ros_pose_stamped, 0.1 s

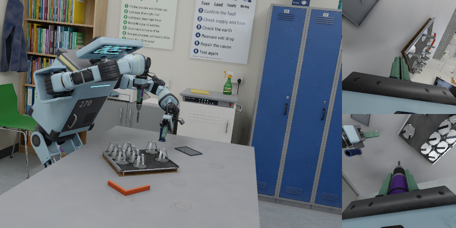R 380 93 296, 0 0 -100, 25 -97 0, 33. L 494 210 82, 18 -72 -67, 11 -66 74, 2. Base. Camera 1483 -1687 649, -44 88 -20, 88 47 11
right_pose: {position: {x: 0.3796, y: 0.0931, z: 0.2957}, orientation: {x: -0.992, y: -0.126, z: -0.003, w: 0.001}}
right_gripper: {position: 0.0330}
left_pose: {position: {x: 0.4937, y: 0.2103, z: 0.0815}, orientation: {x: 0.910, y: 0.089, z: 0.062, w: 0.401}}
left_gripper: {position: 0.0016}
base: {forward: 0.0000, left: 0.0000, turn_left: 0.000}

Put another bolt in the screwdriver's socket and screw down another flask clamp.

right_pose: {position: {x: 0.3795, y: 0.0931, z: 0.2966}, orientation: {x: -0.992, y: -0.126, z: -0.003, w: 0.000}}
right_gripper: {position: 0.0000}
left_pose: {position: {x: 0.4706, y: 0.1961, z: 0.0874}, orientation: {x: 0.886, y: -0.033, z: 0.133, w: 0.444}}
left_gripper: {position: 0.0000}
